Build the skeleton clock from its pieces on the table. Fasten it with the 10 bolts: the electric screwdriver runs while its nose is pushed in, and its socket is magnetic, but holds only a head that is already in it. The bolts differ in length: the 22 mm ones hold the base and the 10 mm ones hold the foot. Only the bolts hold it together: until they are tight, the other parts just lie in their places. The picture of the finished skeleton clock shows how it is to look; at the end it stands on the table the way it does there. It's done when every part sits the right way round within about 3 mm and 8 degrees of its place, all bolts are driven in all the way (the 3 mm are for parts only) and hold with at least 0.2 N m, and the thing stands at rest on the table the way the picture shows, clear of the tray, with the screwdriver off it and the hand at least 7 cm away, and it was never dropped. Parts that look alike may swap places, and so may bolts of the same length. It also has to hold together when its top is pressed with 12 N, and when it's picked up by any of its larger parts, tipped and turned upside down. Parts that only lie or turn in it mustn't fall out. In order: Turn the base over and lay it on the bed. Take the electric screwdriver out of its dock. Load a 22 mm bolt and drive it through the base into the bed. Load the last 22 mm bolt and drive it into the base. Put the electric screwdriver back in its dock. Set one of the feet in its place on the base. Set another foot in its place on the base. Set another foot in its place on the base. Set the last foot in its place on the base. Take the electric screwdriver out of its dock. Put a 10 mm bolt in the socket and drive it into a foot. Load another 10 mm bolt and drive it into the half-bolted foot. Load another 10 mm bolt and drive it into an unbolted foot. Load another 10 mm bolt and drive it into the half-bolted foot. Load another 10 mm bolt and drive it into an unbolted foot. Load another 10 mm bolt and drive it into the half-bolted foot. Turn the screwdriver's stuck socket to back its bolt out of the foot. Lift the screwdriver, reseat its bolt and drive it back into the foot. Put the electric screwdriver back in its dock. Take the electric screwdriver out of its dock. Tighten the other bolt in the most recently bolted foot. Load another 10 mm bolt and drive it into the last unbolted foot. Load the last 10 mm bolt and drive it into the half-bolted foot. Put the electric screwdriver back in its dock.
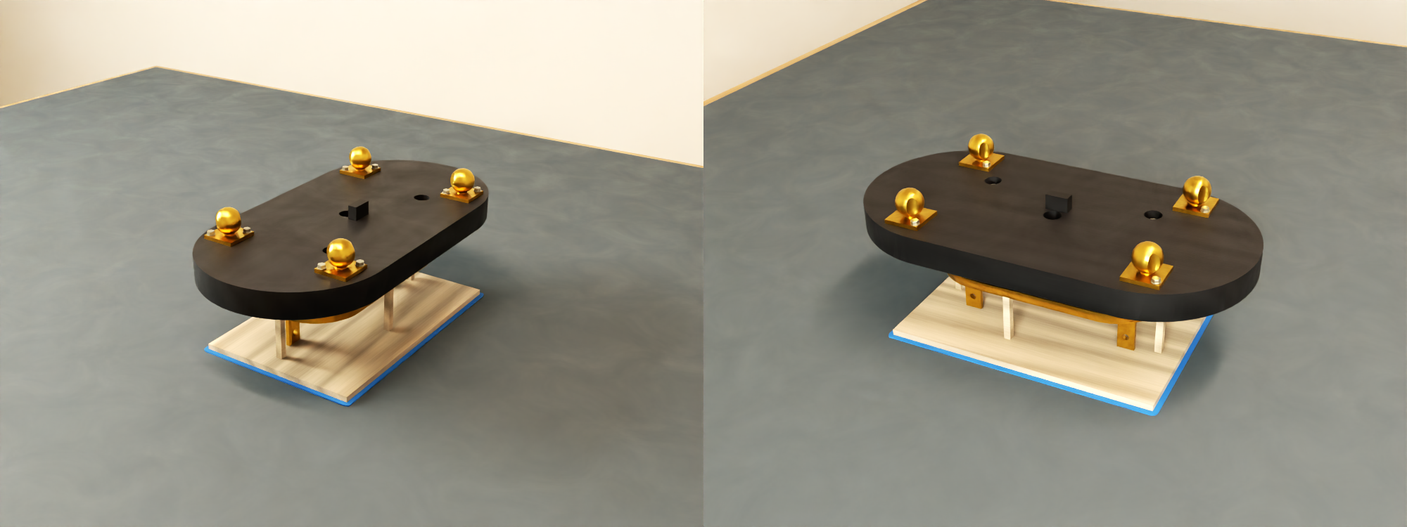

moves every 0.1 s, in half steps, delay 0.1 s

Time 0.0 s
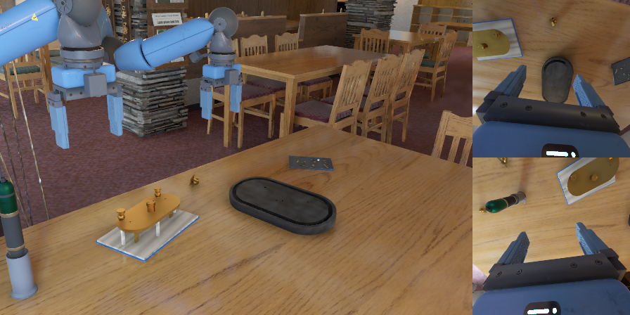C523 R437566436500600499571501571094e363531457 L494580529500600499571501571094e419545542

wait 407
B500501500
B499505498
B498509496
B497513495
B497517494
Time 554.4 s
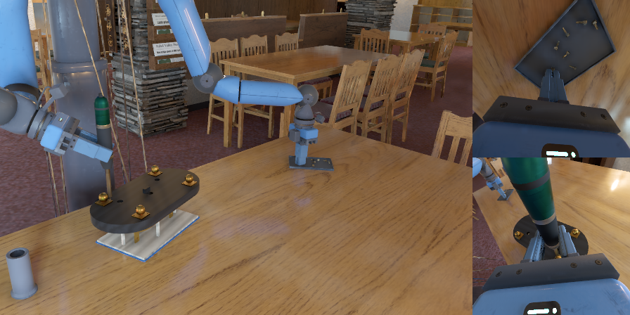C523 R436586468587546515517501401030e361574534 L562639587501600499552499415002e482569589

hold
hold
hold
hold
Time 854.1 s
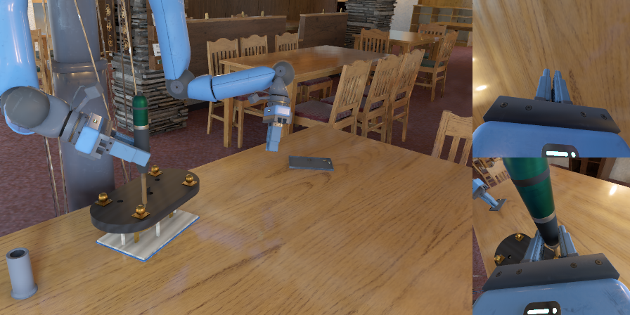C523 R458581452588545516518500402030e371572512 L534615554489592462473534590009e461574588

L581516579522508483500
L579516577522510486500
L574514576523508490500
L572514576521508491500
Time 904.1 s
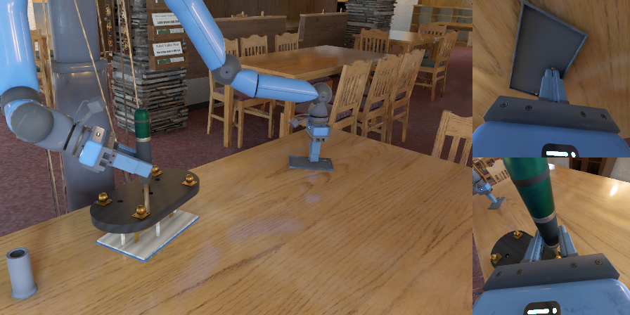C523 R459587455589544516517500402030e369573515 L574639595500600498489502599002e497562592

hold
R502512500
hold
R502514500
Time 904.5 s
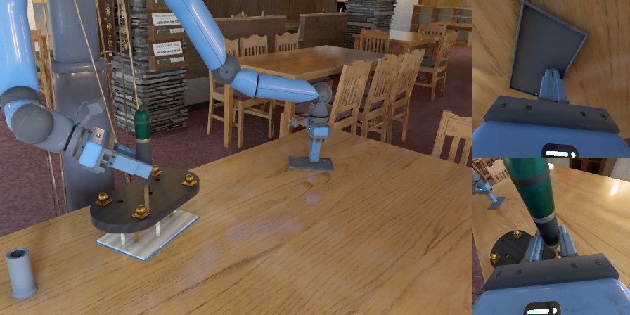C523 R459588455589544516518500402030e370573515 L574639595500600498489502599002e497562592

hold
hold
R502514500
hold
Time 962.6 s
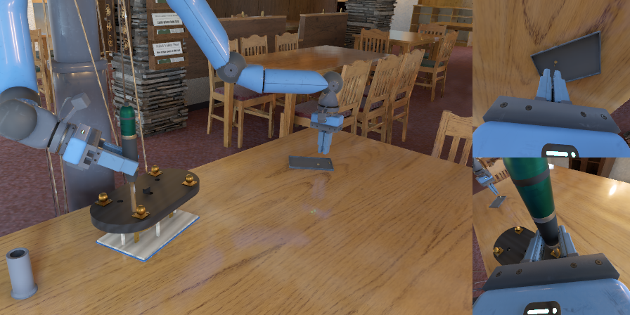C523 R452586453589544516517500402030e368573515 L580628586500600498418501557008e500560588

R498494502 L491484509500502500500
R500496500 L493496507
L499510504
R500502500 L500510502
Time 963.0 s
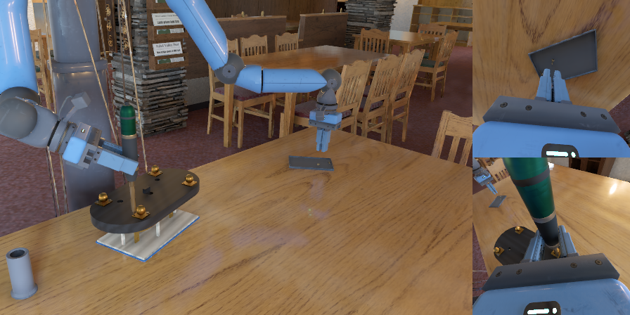C523 R452585453588544516517500402030e368573515 L579627587500600498419501558008e499561589

R500504498
hold
hold
hold
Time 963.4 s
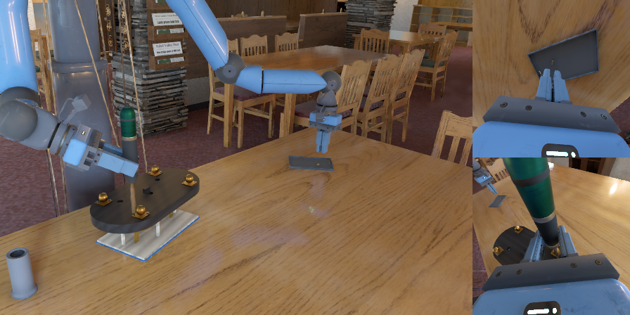C523 R452586452588544516518500402030e368573515 L579628588500600498419501558008e499560589

hold
hold
hold
hold
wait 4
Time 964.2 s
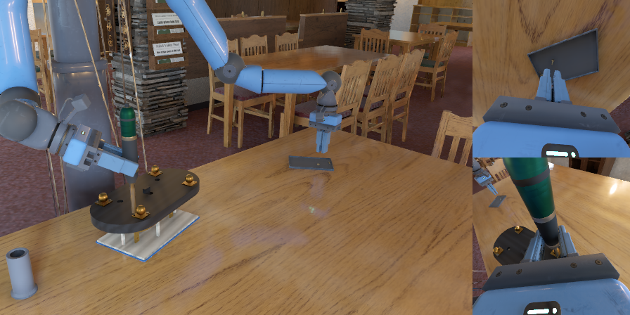C523 R452586452588544516517500402030e368573515 L579628587500600498419501558008e499560589

hold
hold
hold
hold
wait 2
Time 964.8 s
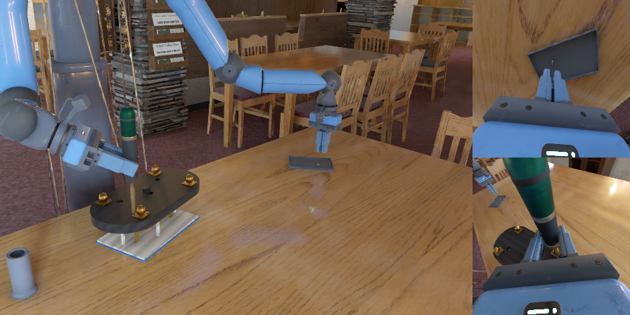C523 R452586452588544516517500402030e368573515 L579628588500600498419501558008e499560589

hold
hold
hold
hold
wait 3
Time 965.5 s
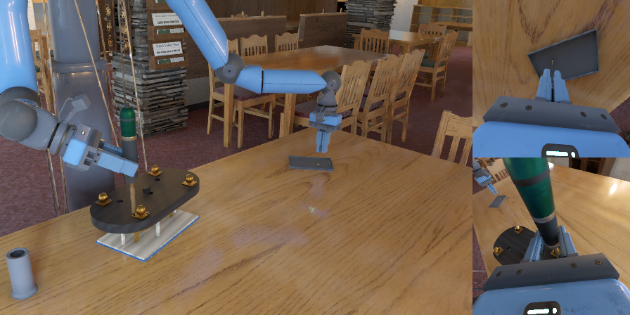C523 R452586452588544516517500402030e368573515 L579628588500600498419501558008e499560589

hold
hold
hold
hold
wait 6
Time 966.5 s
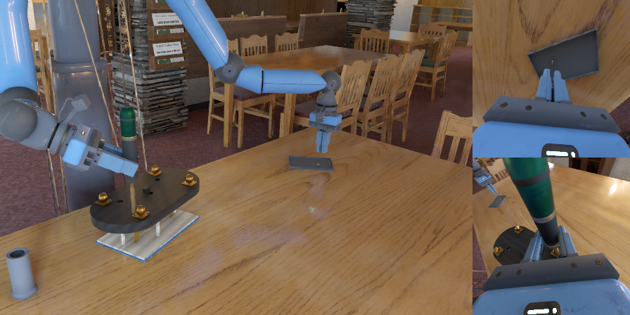C523 R452586452588544516517500402030e368573515 L579628588500600498419501558008e499560589

hold
hold
hold
hold
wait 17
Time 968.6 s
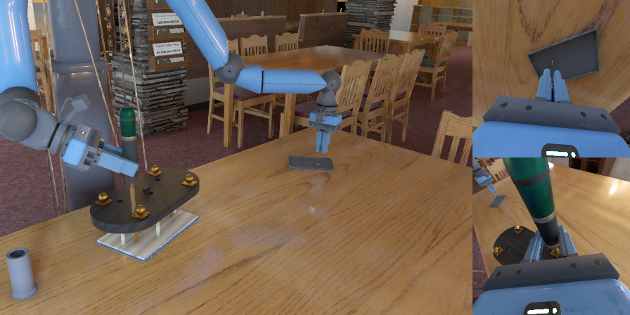C523 R452586452588544516517500402030e368573515 L579628588500600498419501558008e499560589

hold
hold
hold
hold
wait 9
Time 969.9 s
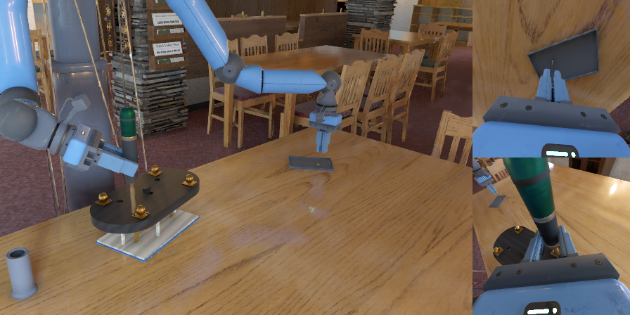C523 R452586452588544516517500402030e368573515 L579628588500600498419501558008e499560589

hold
hold
hold
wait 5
L500500500
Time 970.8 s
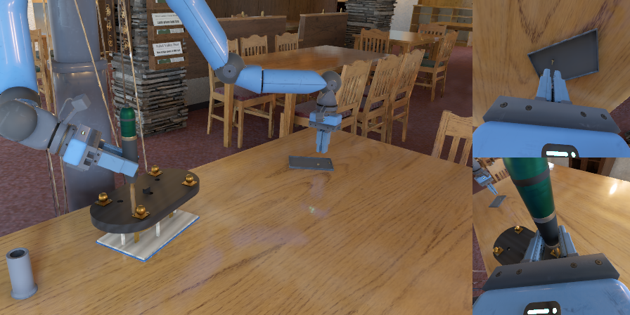C523 R452586452588544516517500402030e368573515 L579628588500600498419501558008e499560589

L500514500
L498530502
L498538502
L500538502
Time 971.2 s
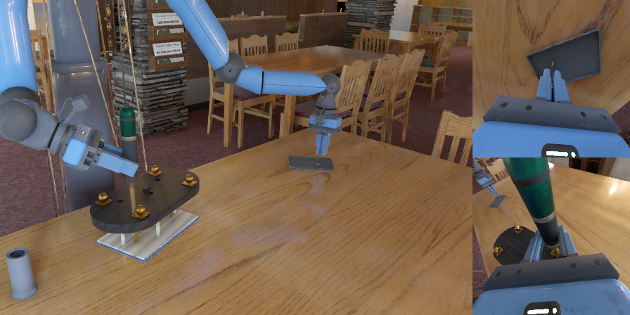C523 R452586452588544516517500402030e368573515 L579631588500600498419501558008e500560589

L500530502
L498522502
L500514502
L500510502
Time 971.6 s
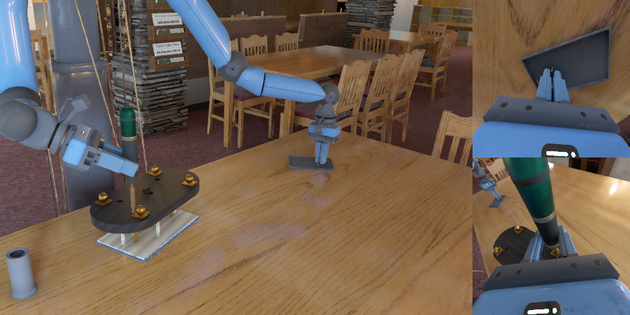C523 R452586452588544516517500402030e368573515 L579639588500600498419501558008e501559589

hold
hold
hold
L498506500500500500492
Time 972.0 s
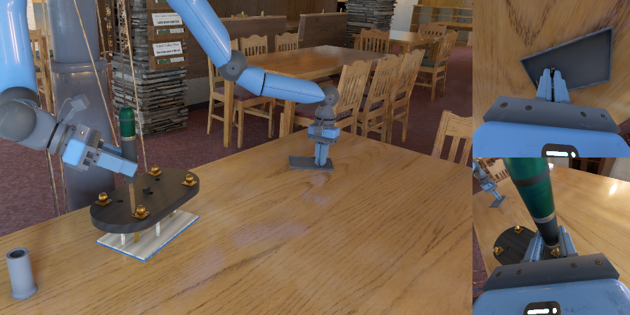C523 R452586452588544516517500402030e368573515 L579639588500600498419501558008e502558589

hold
hold
hold
hold
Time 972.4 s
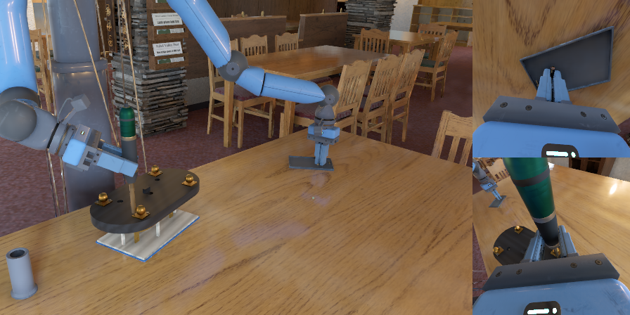C523 R452586452588544516517500402030e368573515 L579639588501600499418501558008e502559589

hold
hold
hold
hold
hold
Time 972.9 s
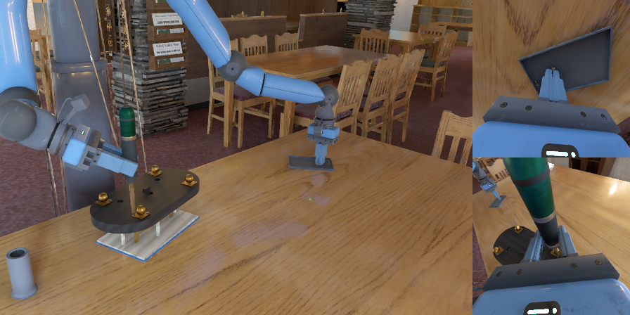C523 R452586452588544516517500402030e368573515 L579639588500600499418501558002e502559589

hold
hold
hold
hold
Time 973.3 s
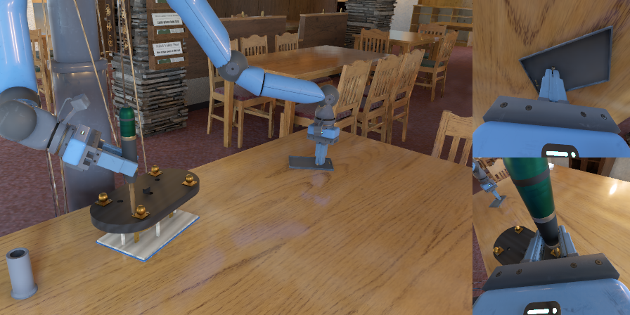C523 R452586452588544516517500402030e368573515 L579639588500600499418501558002e502559589

hold
hold
hold
hold
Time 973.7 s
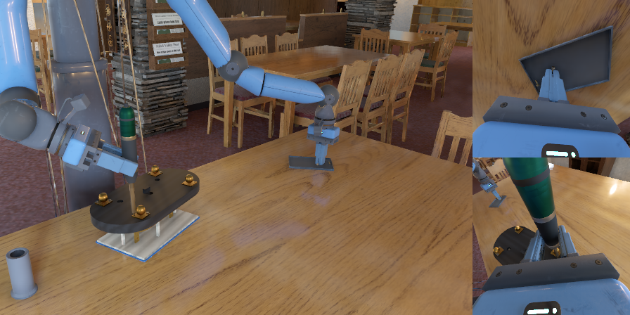C523 R452586452588544516517500402030e368573515 L579639588500600499418501558002e502559589

hold
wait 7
R502504500
R502510500
R500512500
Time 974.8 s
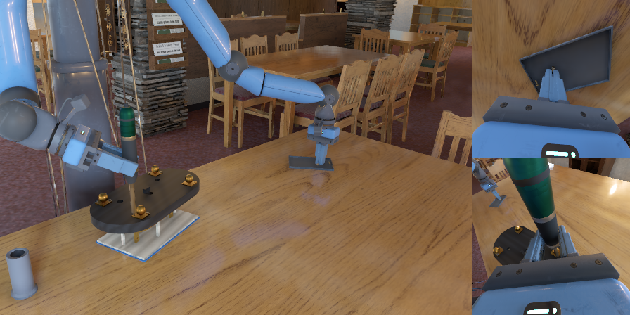C523 R452586452588544516517500402030e368573515 L579639588500600499418501558002e502559589

R500514500
R500514500
R502512500
R502514500
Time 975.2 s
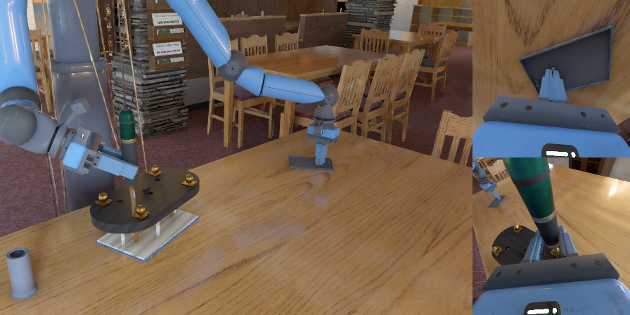C523 R452588453589543516517500402030e368573515 L579639588501600499418501558002e502559589

hold
R502514500
R502516500
hold
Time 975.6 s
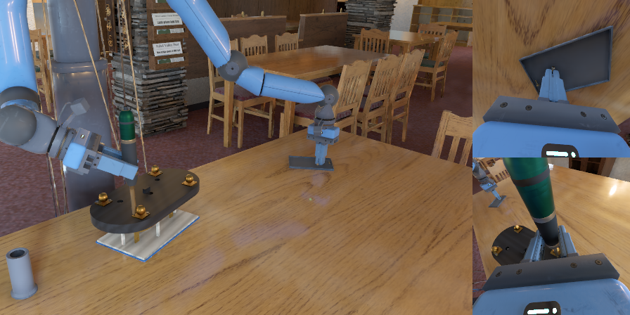C523 R452588453589543516518500402030e368573515 L579639588501600499418501558002e502559589

hold
hold
hold
hold
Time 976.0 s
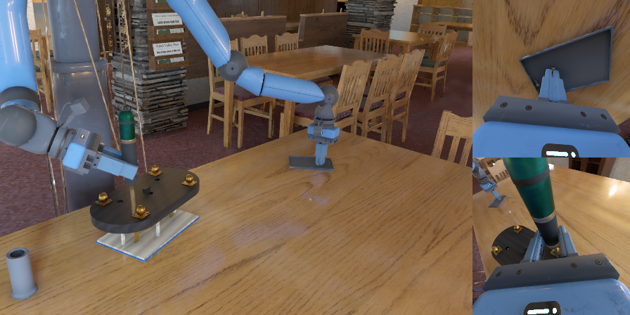C523 R452588453589543516518500402030e368573515 L579639588501600498419501558002e502559589

R502516500
hold
hold
hold
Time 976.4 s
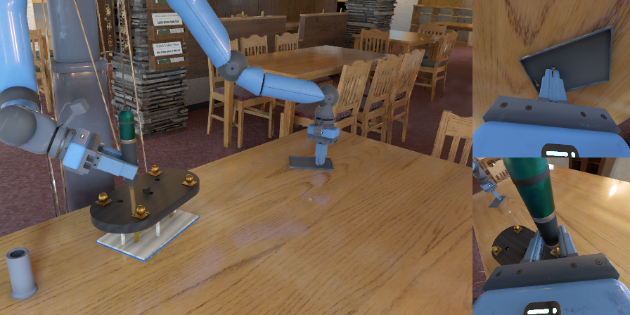C523 R452588453589543516518500402030e368573515 L579639588501600498419501558002e502559589

hold
hold
hold
hold
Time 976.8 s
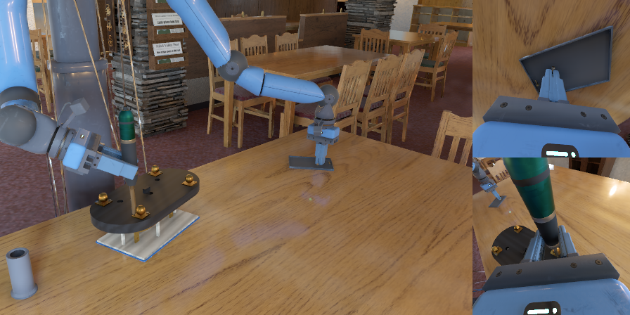C523 R452588453589543516518500402030e368573515 L579639588501600498419501558002e502559589

hold
hold
hold
hold
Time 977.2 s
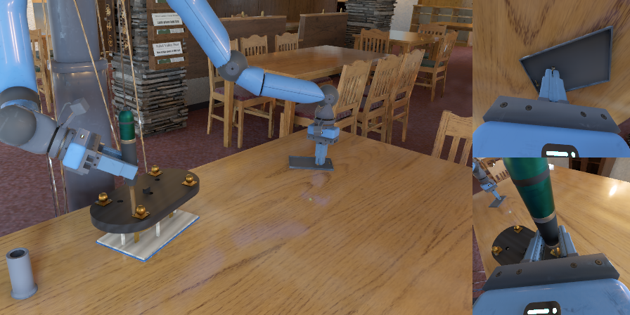C523 R452588453589543516518500402030e368573515 L579639588501600498419501558002e502559589

hold
hold
hold
hold
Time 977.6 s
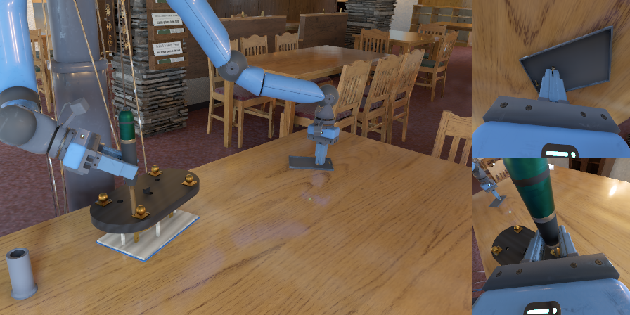C523 R452588453589543516518500402030e368573515 L579639588501600498419501558002e502559589

hold
hold
hold
hold
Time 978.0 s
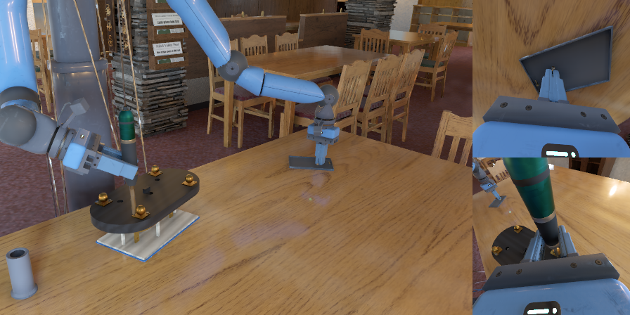C523 R452588453589543516517500402030e368573515 L579639588501600498419501558002e502559589

R502518500
hold
R502516500
hold
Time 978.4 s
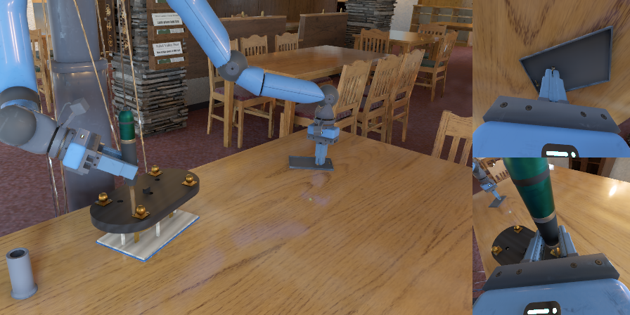C523 R452588453589543516518500402030e368573515 L579639588501600498419501558002e502559589

hold
R502518500
hold
hold
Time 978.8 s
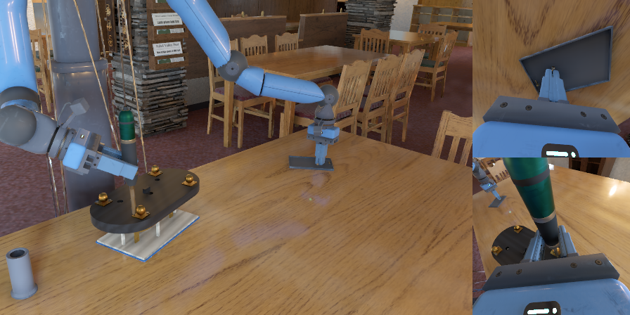C523 R452588453589543516518500402030e368573515 L579639588501600498419501558002e502559589

R502516500
hold
hold
hold
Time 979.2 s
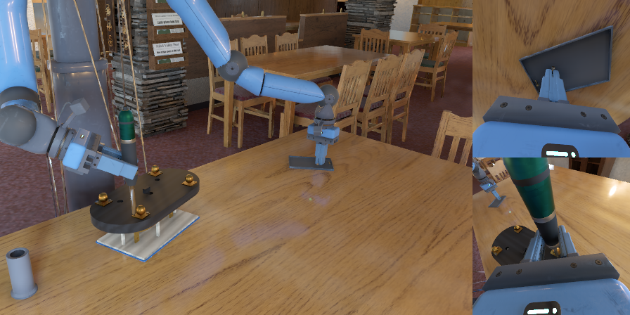C523 R452588453589543516517500402030e368573515 L579639588501600498419501558002e502559589

hold
hold
hold
hold
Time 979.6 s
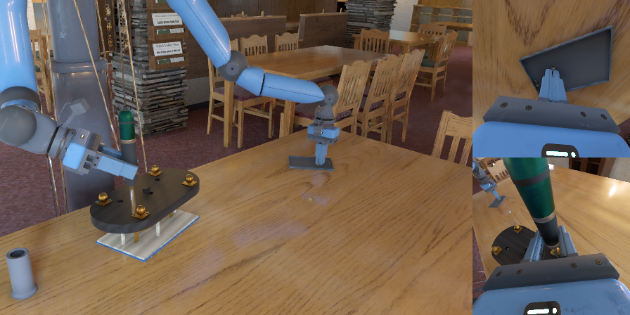C523 R452588453589543516517500402030e368573515 L579639588501600498419501558002e502559589

hold
hold
R502508500
R502498500
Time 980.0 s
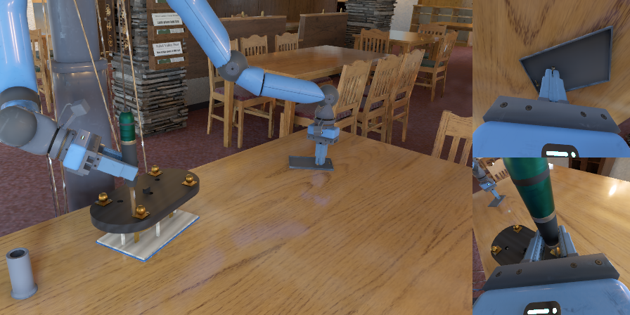C523 R452589453589543516517500402030e368573516 L579639588501600499418501558002e502559589

R502496500
R500494502
R500492502
R500490502
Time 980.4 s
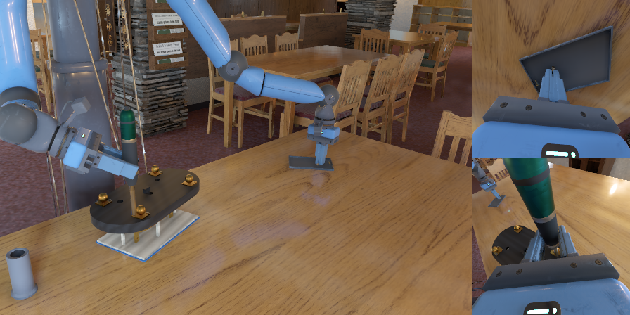C523 R452587453588544516517500402030e368573515 L579639588500600499418501558002e502559589

R500496500
R500502500
R502504500
R502504500
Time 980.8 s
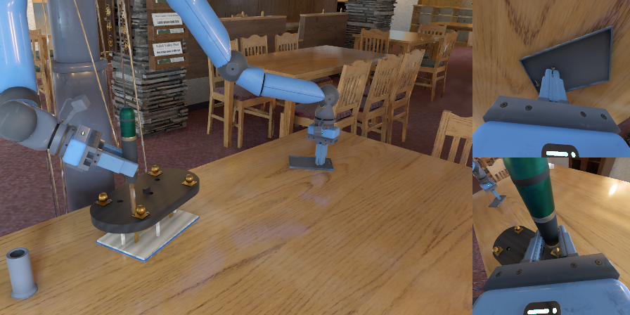C523 R452587453588544516517500402030e368573515 L579639588500600499418501558002e502559589

hold
hold
hold
hold
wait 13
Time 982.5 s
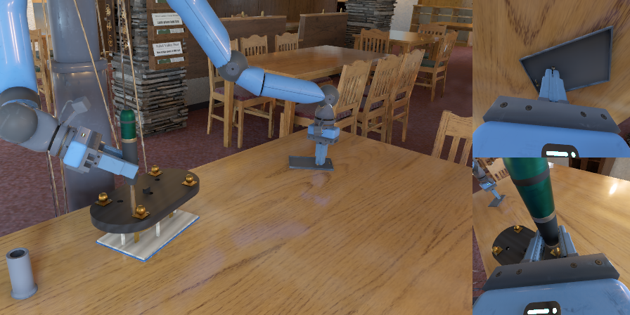C523 R452587453588544516517500402030e368573515 L579639588500600499418501558002e502559589

hold
R500496500
hold
R500498500
R500502500
hold
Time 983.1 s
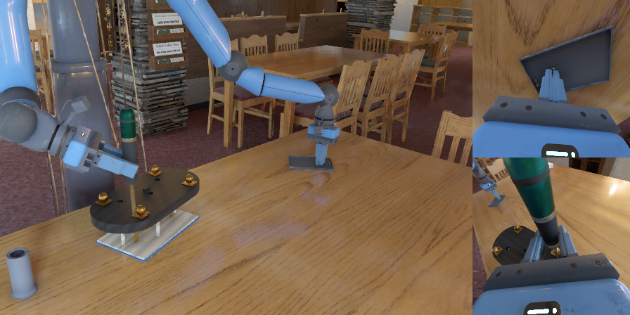C523 R452587453588544516517500402030e368573515 L579639588500600499418501558002e502559589

R500502500
hold
hold
hold
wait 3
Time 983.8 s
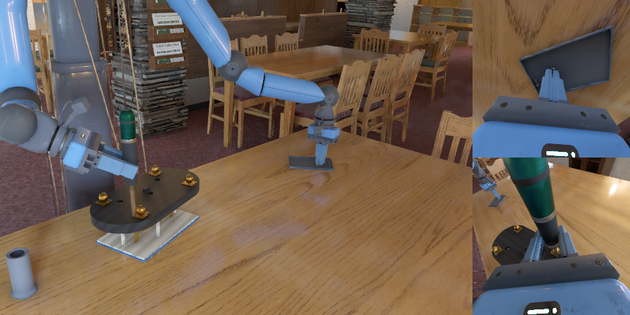C523 R452588453588544516517500402030e368573515 L579639588500600499418501558002e502559589

hold
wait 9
R500502502
R500506502
R500510500
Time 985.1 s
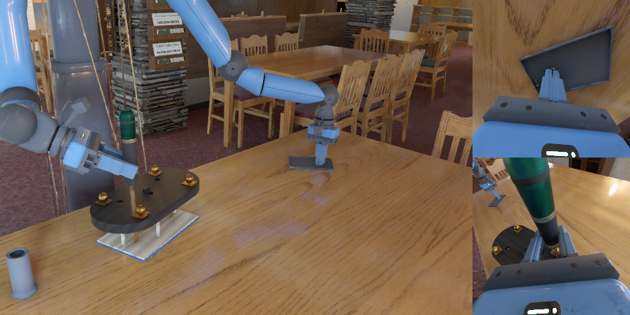C523 R452588453589544516517500402030e368573516 L579639588500600499418501558002e502559589

R500510500
R500510500
R500512500
R500512500
